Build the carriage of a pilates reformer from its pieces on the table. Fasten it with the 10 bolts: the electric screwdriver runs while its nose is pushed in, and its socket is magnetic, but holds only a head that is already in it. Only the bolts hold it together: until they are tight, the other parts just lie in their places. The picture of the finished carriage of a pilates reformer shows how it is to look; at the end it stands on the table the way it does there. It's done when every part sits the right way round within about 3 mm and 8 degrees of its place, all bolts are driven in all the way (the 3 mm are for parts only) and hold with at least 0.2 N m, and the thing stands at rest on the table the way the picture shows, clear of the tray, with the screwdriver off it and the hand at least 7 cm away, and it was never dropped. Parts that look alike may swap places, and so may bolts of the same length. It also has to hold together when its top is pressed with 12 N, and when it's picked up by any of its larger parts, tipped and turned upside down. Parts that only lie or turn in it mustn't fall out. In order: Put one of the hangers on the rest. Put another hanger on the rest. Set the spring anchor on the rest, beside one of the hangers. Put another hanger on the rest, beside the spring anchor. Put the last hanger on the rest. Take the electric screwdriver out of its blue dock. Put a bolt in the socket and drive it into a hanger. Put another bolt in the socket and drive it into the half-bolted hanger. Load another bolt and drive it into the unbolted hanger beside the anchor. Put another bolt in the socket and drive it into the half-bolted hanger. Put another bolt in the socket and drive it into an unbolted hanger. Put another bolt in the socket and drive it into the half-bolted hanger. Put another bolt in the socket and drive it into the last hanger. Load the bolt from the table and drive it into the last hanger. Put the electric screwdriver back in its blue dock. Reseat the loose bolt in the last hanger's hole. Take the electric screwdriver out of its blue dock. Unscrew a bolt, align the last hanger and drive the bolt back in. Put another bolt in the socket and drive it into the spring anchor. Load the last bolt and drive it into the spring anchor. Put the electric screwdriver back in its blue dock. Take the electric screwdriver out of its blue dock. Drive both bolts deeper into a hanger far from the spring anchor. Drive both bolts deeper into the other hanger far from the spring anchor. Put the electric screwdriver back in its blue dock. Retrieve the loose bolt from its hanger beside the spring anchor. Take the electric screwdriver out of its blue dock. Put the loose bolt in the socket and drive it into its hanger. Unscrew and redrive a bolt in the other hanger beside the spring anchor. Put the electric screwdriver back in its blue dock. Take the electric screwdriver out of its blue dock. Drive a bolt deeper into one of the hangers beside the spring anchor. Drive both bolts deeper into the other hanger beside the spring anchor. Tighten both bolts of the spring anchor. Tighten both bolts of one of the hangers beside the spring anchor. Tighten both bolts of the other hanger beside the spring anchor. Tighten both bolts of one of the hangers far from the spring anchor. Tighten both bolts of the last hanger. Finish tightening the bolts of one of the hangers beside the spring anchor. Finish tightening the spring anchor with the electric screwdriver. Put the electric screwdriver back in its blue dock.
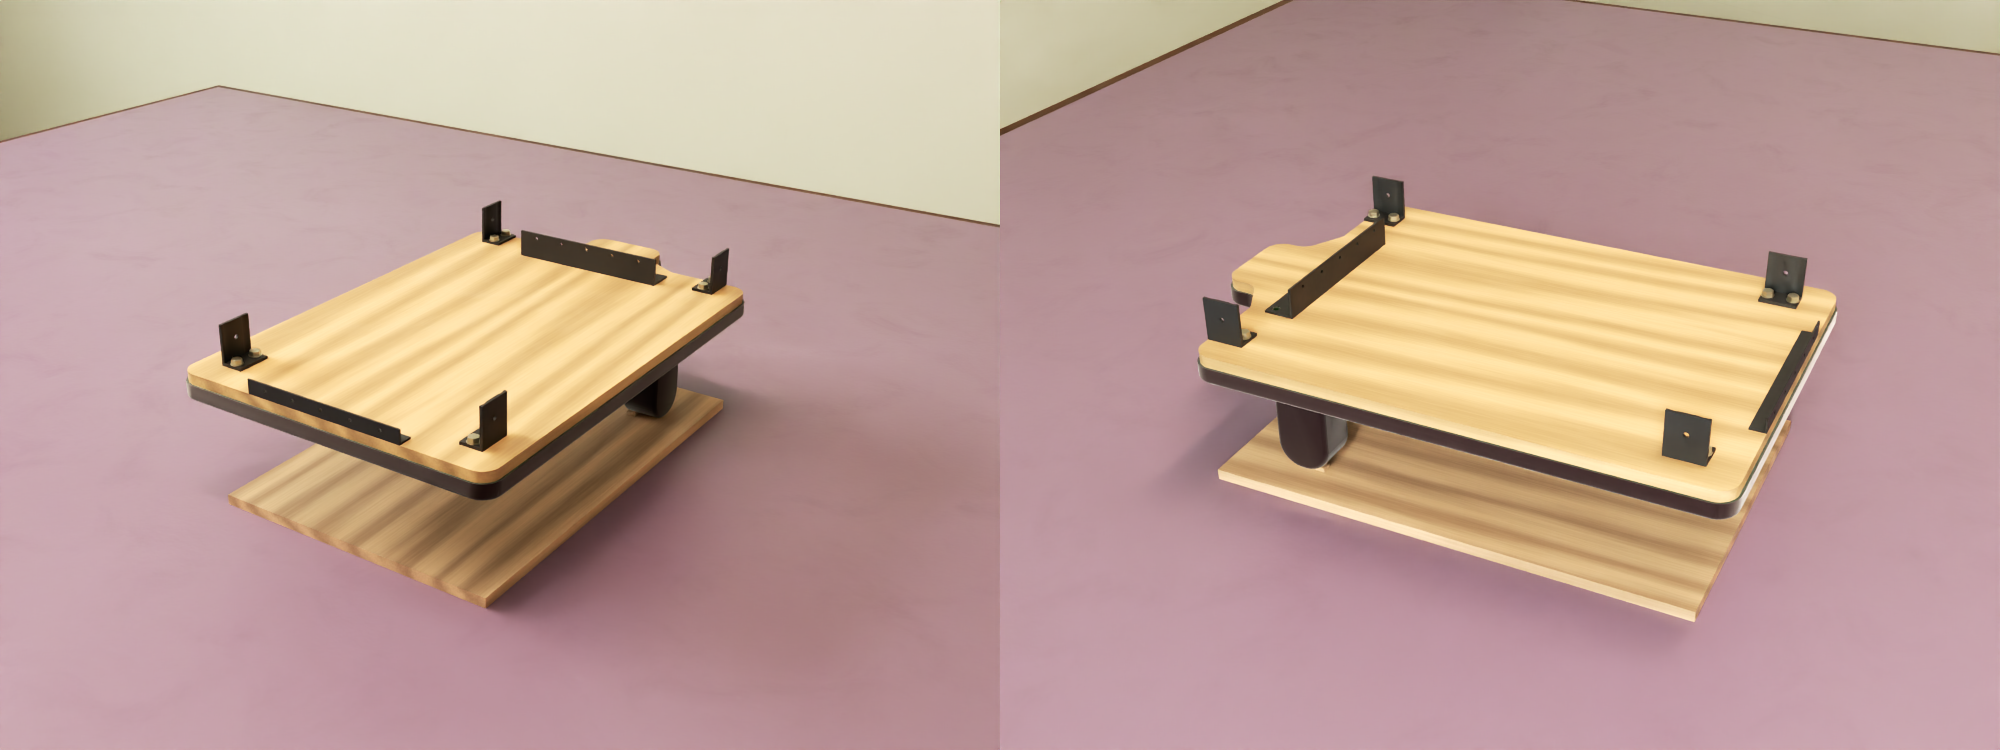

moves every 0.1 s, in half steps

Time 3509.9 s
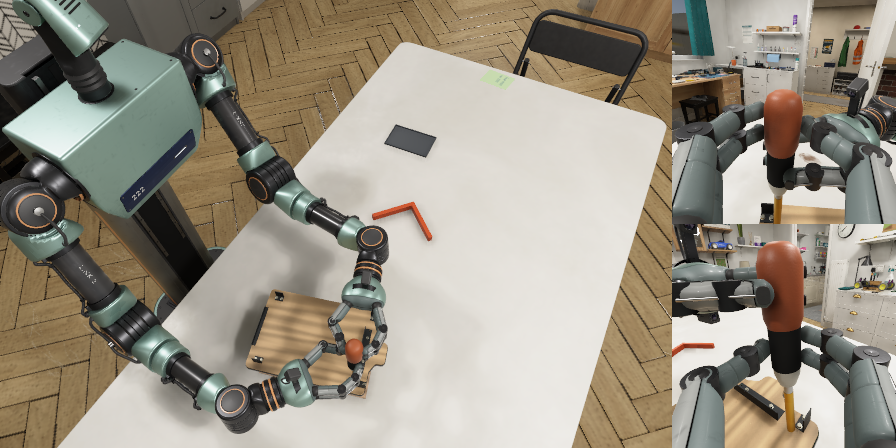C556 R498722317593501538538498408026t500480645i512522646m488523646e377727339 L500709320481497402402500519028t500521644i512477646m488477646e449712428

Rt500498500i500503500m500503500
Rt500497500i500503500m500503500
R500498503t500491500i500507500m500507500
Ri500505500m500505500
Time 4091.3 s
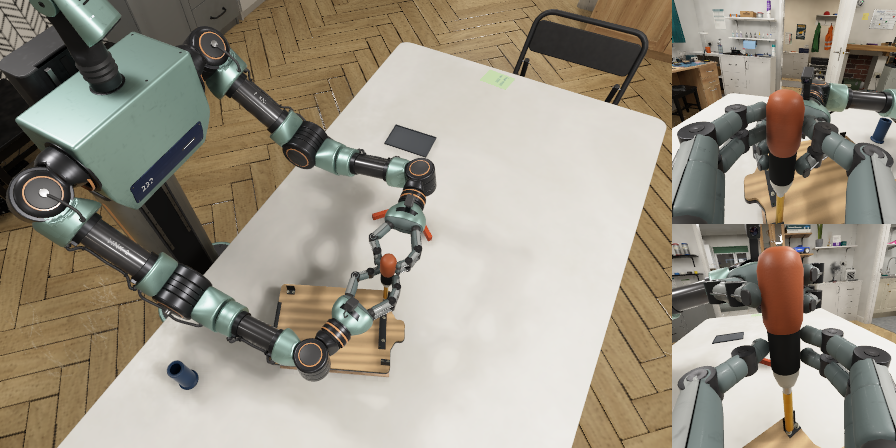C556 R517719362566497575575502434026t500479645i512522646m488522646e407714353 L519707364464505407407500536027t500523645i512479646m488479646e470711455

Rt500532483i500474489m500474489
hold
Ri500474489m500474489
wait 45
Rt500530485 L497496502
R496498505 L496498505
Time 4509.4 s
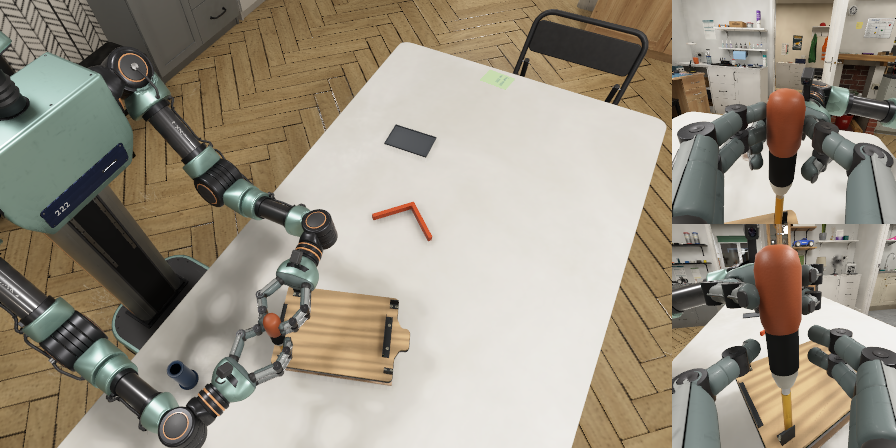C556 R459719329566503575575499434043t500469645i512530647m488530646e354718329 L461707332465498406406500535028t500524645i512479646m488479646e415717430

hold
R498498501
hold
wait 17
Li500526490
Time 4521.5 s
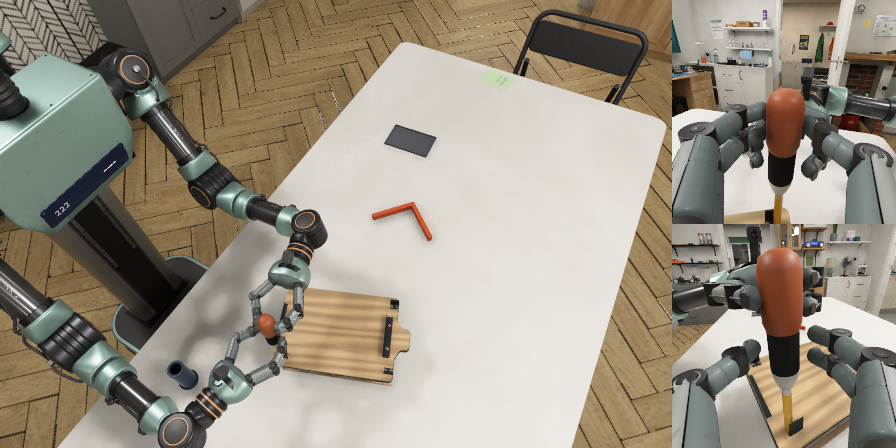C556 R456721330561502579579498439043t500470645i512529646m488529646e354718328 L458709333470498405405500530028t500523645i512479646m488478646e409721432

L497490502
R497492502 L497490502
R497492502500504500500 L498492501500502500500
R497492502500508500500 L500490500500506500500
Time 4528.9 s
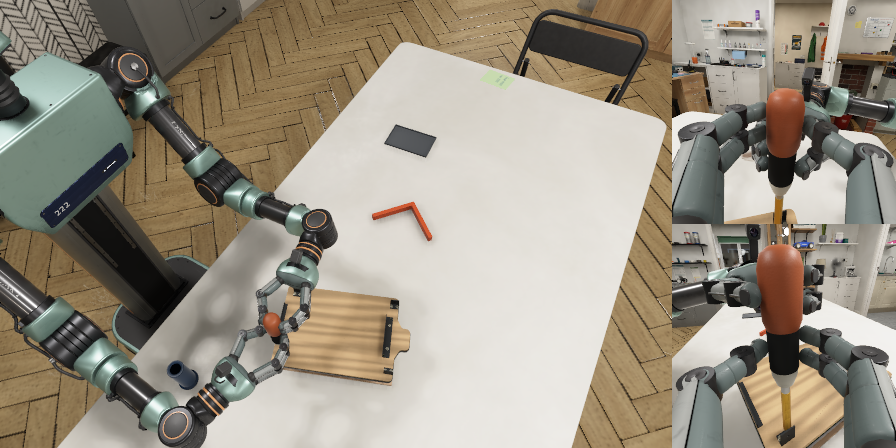C556 R459719330566502575575497434027t500477645i512521647m488521646e354718329 L461707332465498406406500535028t500523645i512479646m488478646e415717431

Rt500502499i500497499m500499500
Rt500516494i500487495m500489496 L498496501
Rt500529487i500477491m500480492
Rt500533483i500473488m500475489
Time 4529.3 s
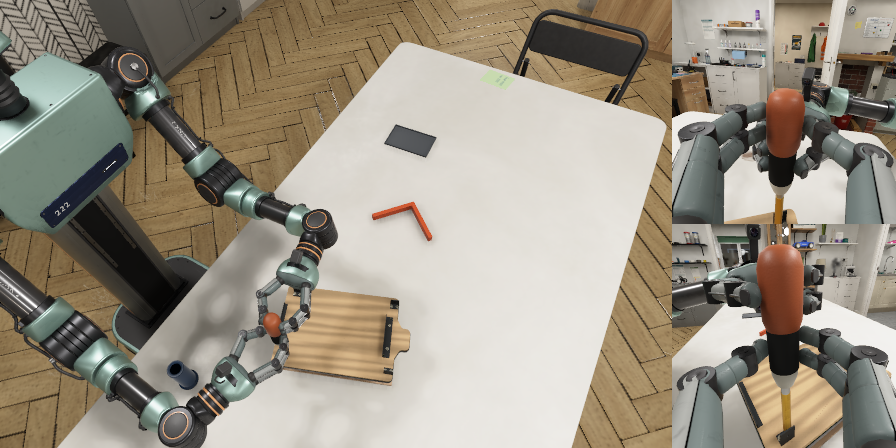C556 R459719330566502575575497434024t500479644i512520646m488520646e354718329 L461707332465498406406500535028t500523645i512479646m488478646e415717430

Rt500531484
Rm500475489
Ri500473488
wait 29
Rm500474489
hold
hold
hold
hold
hold
hold
hold
hold
hold
hold
hold
hold
hold
hold
R498498501 L500498503
R500500500t500530485 L500500503
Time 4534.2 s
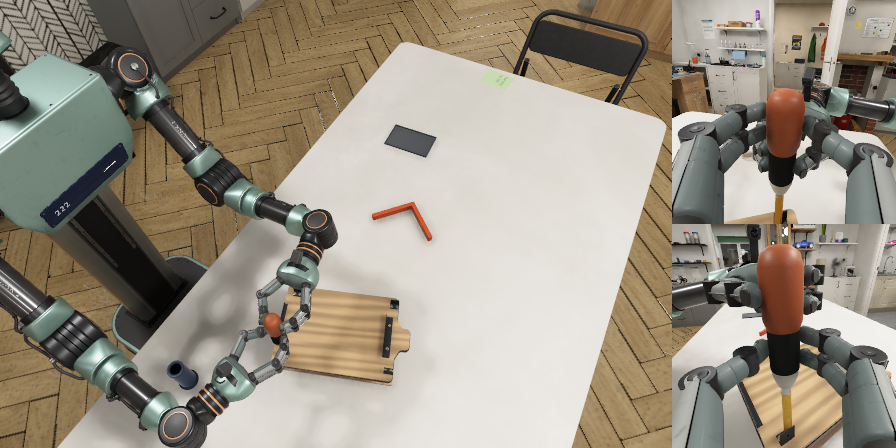C556 R459719330566502575575497434023t500480644i512520646m488519646e354718329 L461707332465498406406500535028t500523645i512479646m488478646e415717430

R500500500 L498500501
R498500501 L498500501
R498500501 L497500502
R497502502 L497502502
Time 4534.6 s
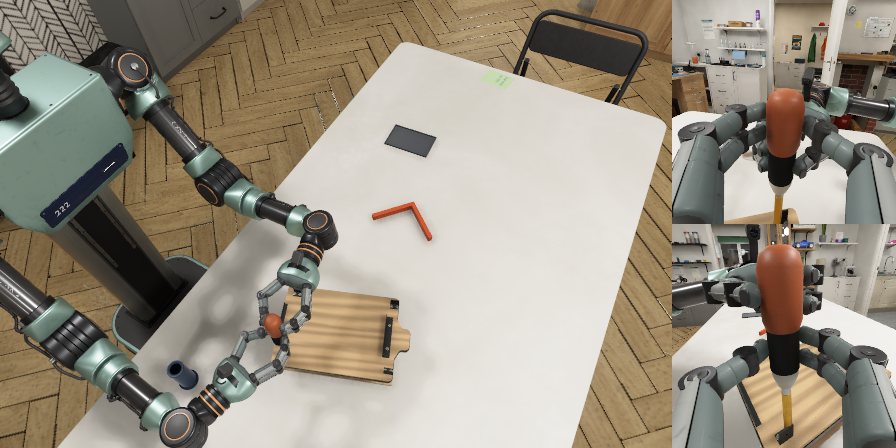C556 R459720329566502575575497434023t500480644i512519646m488519646e354718329 L461708332465498406406500535028t500523645i512479646m488478646e415717430

R497502502 L497502502
R498502501 L497502502
R498502501 L498502501
hold
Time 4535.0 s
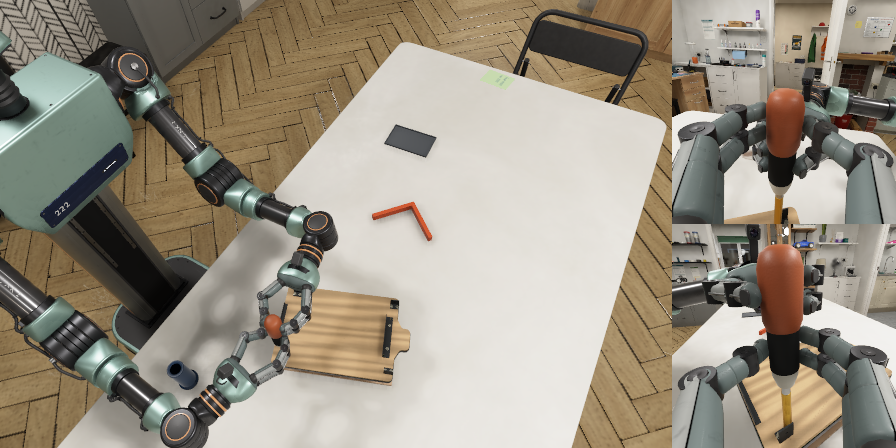C556 R459721329566502575575497434023t500480644i512519646m488519646e354718329 L461709332465498406406500535028t500523645i512479646m488478646e415717430

R500504503 L500504503
R500508503 L500508503
R498510501 L500510503
R498512501 L498512501
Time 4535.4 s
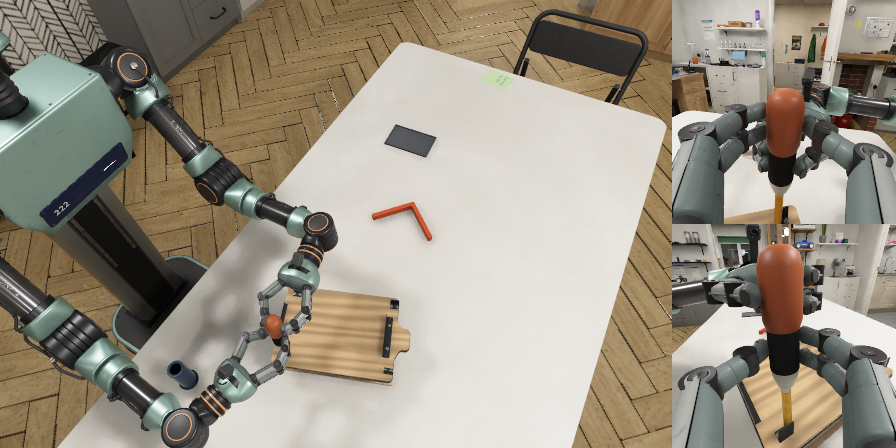C556 R459722330566501575575497434023t500480644i512520646m488519646e354718329 L461710332465498406406501535028t500523645i512478646m488478646e416716430

hold
L500506503m500526489
R498500501m500474488 L500500503t500467483
R498494501 L500494503500502500500m500525490
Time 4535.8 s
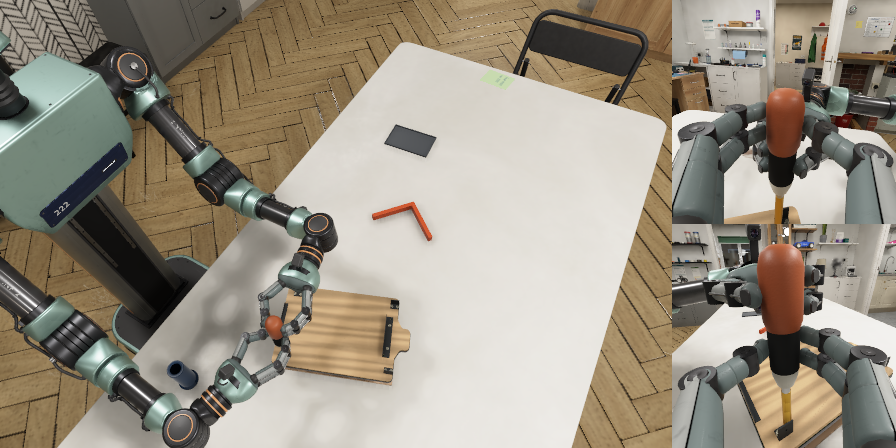C556 R459722330566501575575497434023t500480644i512520646m488519646e355718329 L461710332465498406406501535028t500523645i512479646m488478646e415717431

R497492500 L500492503
R497494500 Lt500468484
hold
hold
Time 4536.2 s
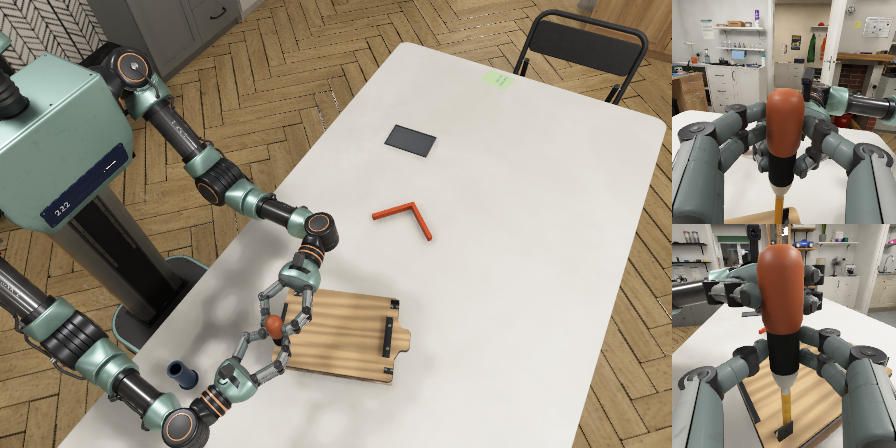C556 R460722330566502575575497434023t500480644i512519646m488519646e354718329 L461710332464498407407501536028t500523645i512478646m488478646e416716430

hold
hold
L498496501
hold
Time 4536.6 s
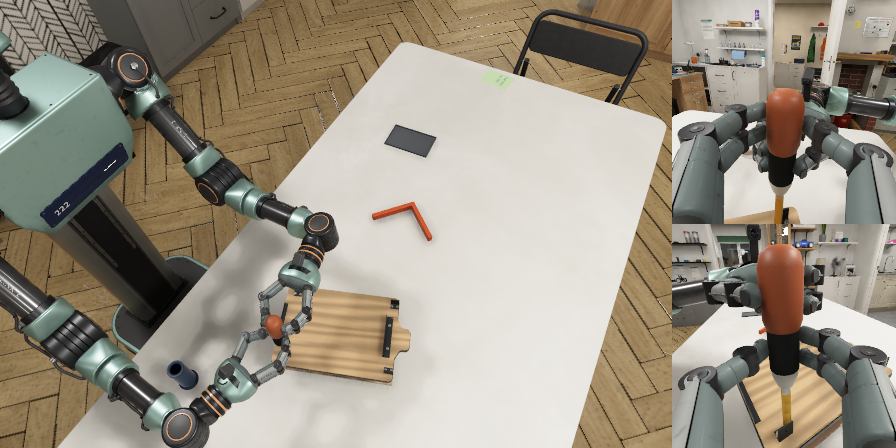C556 R460722330566502575575497434023t500480644i512519646m488519646e354718329 L461710332464498407407500536028t500523645i512478646m488478646e416716430

hold
hold
Rt500527487i500476490m500477490
R497496500500496500500t500513495i500489496m500489496 L497498502500496500500
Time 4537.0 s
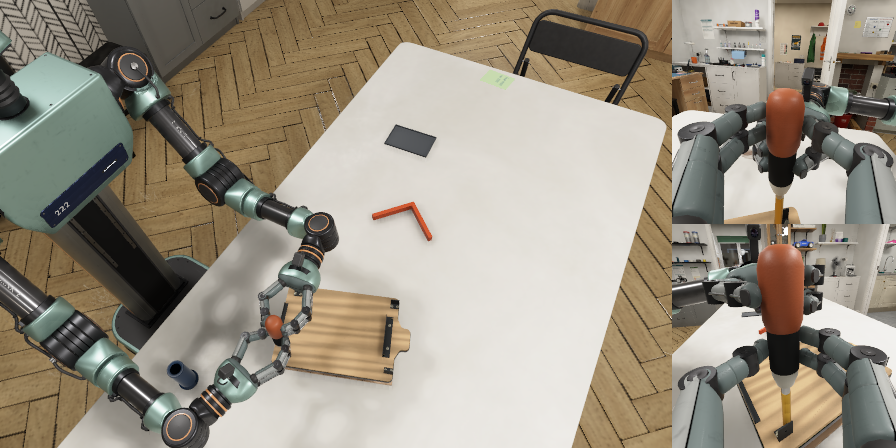C556 R460722329566502575575497434023t500480644i512520646m488519646e354718329 L461710332465498407407500535028t500523645i512478646m488478646e416716430

R497496500500490500500t500499500i500501500m500501500 L497496502500488500500
R497494500500490500500t500498500i500502500m500502500 L495496504500488500500
R498494501500494500500t500497500i500503500m500503500 L497494502
Rt500497500i500503500m500503500 Lm500526489
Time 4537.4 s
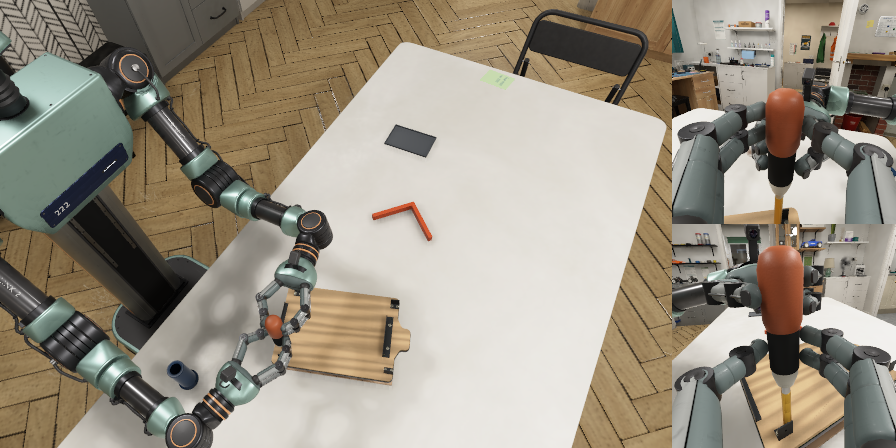C556 R459721329562501579579497438029t500476645i512522646m488522646e357715327 L461709332470498404404500530028t500523644i512478646m488478646e412719431

R497494502t500492500i500508500m500507500 L498494501
Rt500494500i500507500m500507500 L497494502
R497496502 L497492502
R497494502t500498500 L497492502
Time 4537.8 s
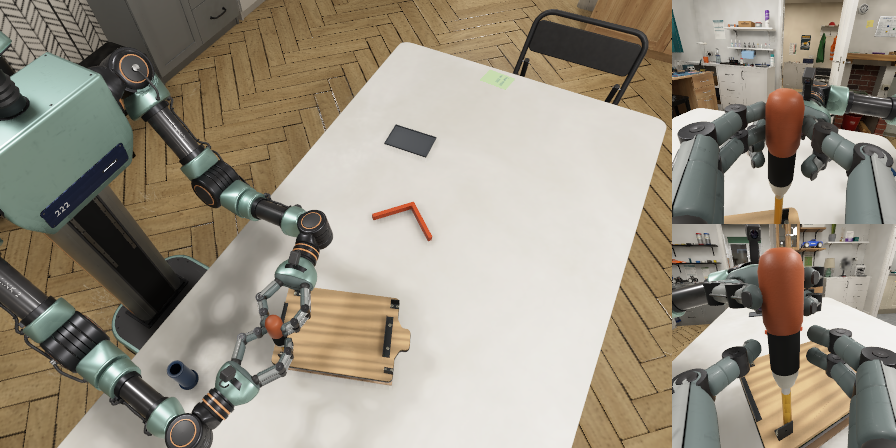C556 R459721329562502579579497438042t500470645i512529647m488529646e357715327 L461709332470498405405500530028t500523644i512478646m488478646e412719431

Rt500499501 L498490504
R497494502 L497490502
R497494502 L497490502
R498492501500502500500 L498492501500502500500
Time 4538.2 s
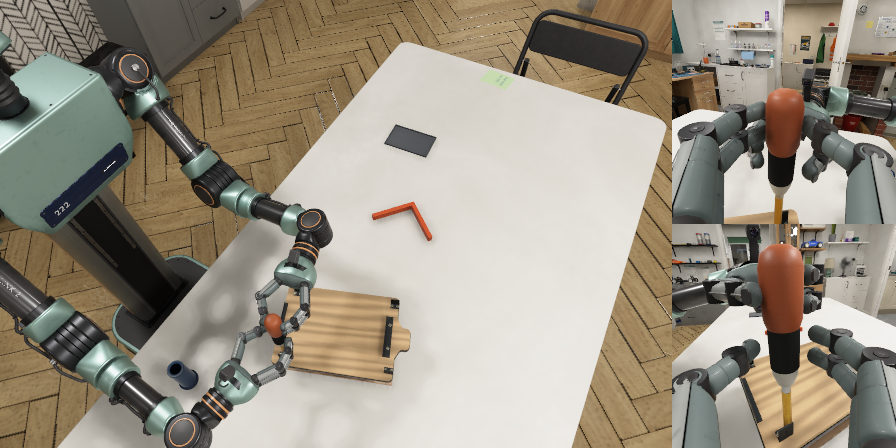C556 R459720329562502579579497438044t500469646i512530647m488530646e357715327 L461708332470498405405500530028t500523644i512478646m488478646e412719431

R500492503500506500500 L500490503500506500500
R498492504500508500500 L501492502500508500500
R496490505500508500500 L498490501500510500500
R495492504500506500500 L498492501
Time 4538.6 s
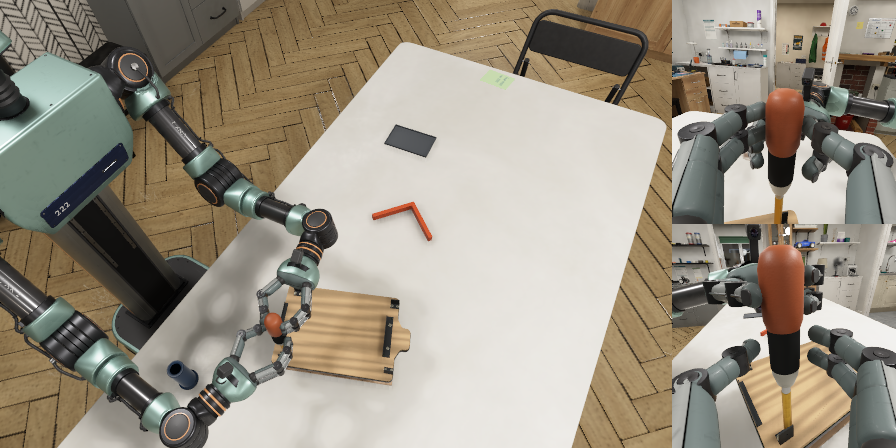C556 R459719329566502575575498434044t500469646i512530647m488530646e354718329 L461707332465498406406500535028t500523644i512478646m488478646e415717431

R497494502
hold
hold
hold
hold
hold
L497496502
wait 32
Lt500469485
hold
hold
hold
hold
hold
hold
hold
hold
hold
hold
hold
hold
hold
hold
hold
R498492501t500494500i500506500m500506500 L497492502
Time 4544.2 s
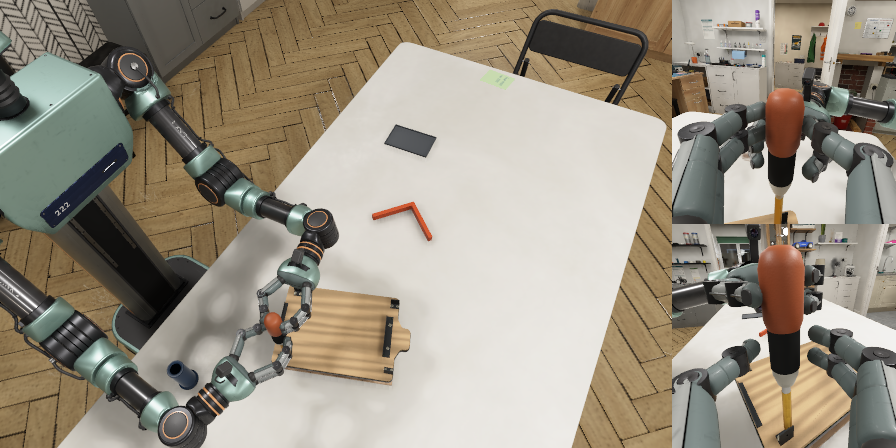C556 R459719329566502575575498434044t500469646i512530647m488530646e354718329 L461707332465498407407500536028t500523644i512478646m488478646e416716430

R500480503 L498480501
R500470503 L497470500
R497466502 L497464500
R497472502 L497472500
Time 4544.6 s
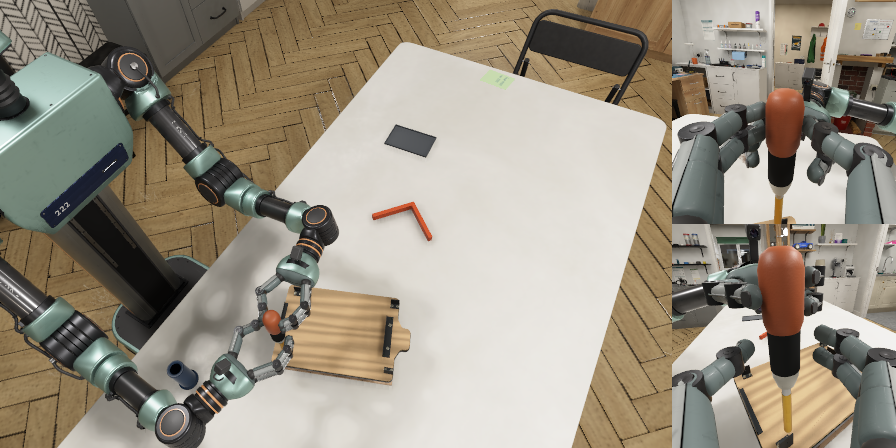C556 R460714330566502575575498434054t500464646i512535646m488535646e354718329 L461702332465498407407500535028t500523644i512478646m488478646e416716430

L497482500
R498494501
hold
Lm500527488
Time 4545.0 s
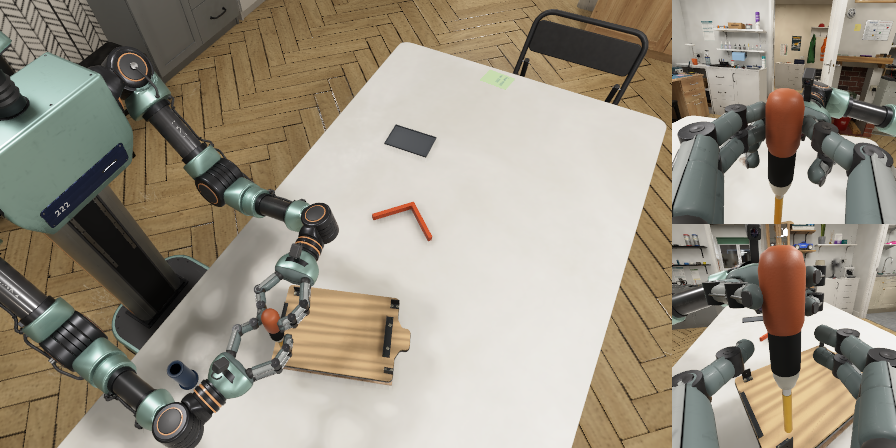C556 R460712329566502575575498434055t500464646i512535646m488535646e354718329 L461700332465498407407500535028t500523644i512478646m488478646e416715429

hold
B502502500
B508509500
B517519500
B527531500
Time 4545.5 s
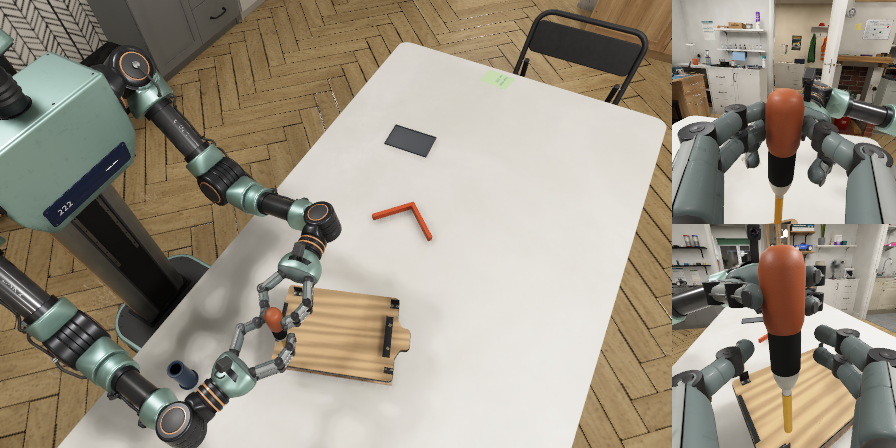C556 R462712330566501575575497434055t500464646i512535646m488535646e359718330 L464700333465498407407500535028t500523644i512478646m488478646e421715431

B535539500
B541545500
B541546500
B538543500
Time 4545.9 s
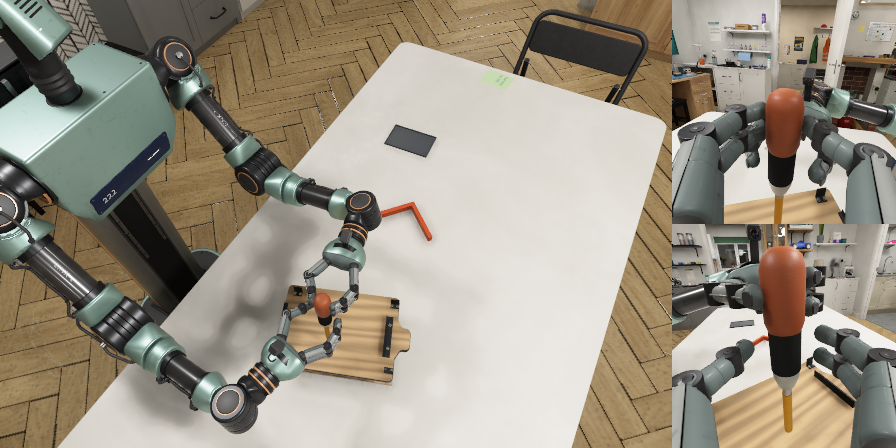C556 R487713338566502575575498434055t500464646i512535646m488535646e381718337 L489701340465498406406500535028t500523644i512478646m488478646e443715438

B532536500
L488492501499500498500 B525528500
B514516500
hold
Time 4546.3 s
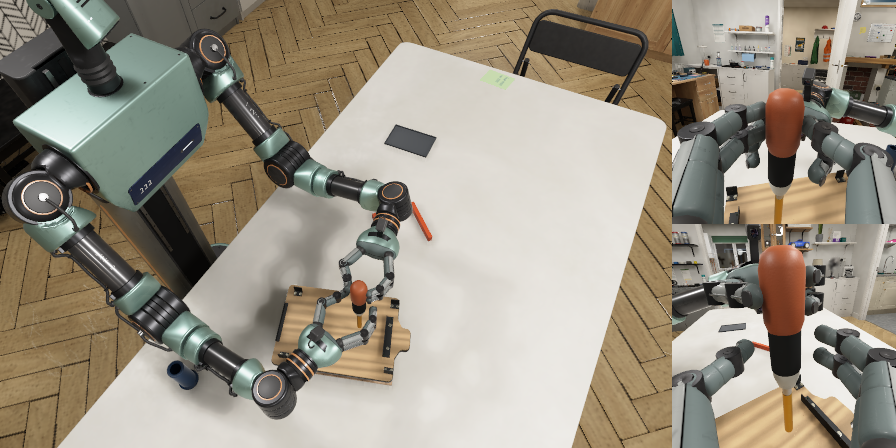C556 R502713343566502575575498434055t500464646i512535646m488535646e396718342 L504701346464497407407500536028t500523644i512478646m488478646e458715443

hold
hold
hold
hold
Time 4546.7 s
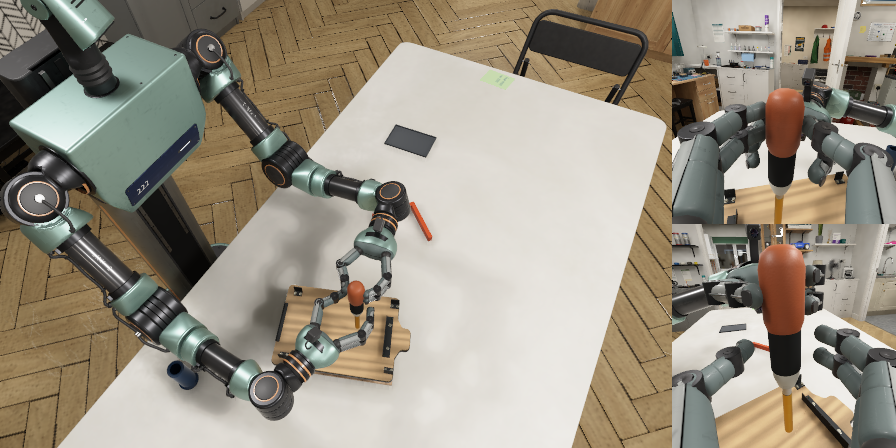C556 R500712343566502575575497434055t500464646i512535646m488535646e395718342 L502700345464498407407501536028t500523644i512478646m488478646e458715443

hold
hold
hold
hold
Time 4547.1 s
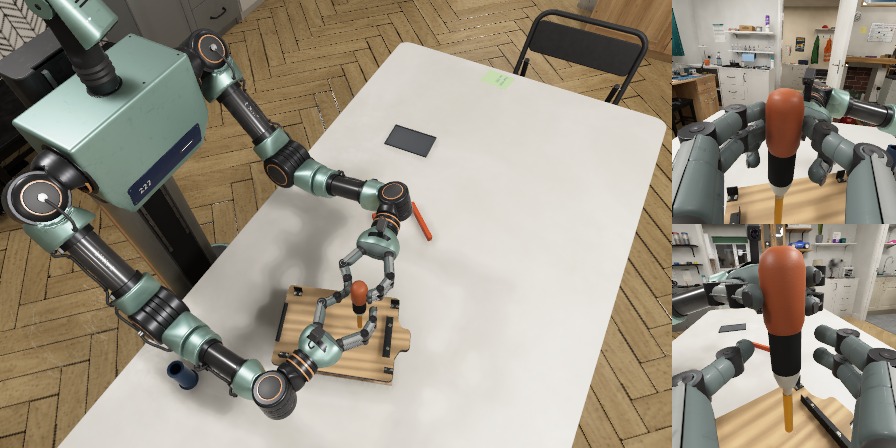C556 R501712343566502575575498434055t500464646i512535646m488535646e396718342 L503700345465498407406500535028t500523644i512478646m488478646e458715443

hold
hold
R501498502 L501498502
R506496501500504500500 L506496498
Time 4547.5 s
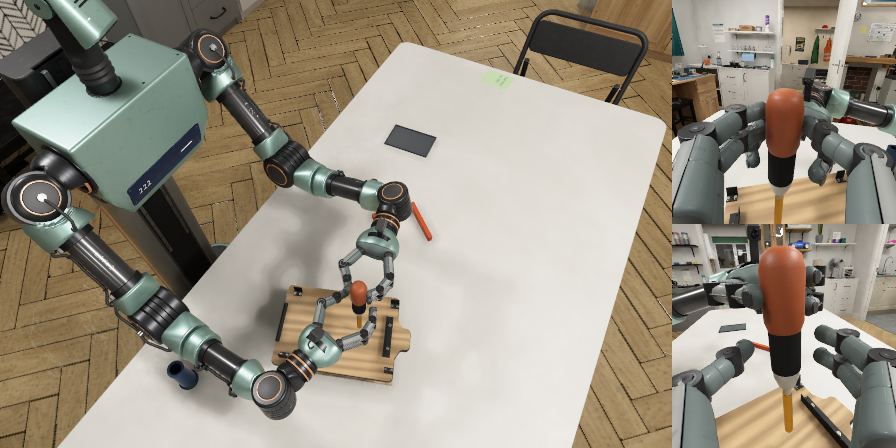C556 R501712343566502575575498434055t500464646i512535646m488535646e396718342 L503701345465498407407500535028t500523644i512478646m488478646e458715443

R513496498500510500500 L515496494500498500500
R525498494502516499500 L529496489503496500500
R539500489502520499500 L539500486503496500500
R549500486503522500500 L551498482503494500500
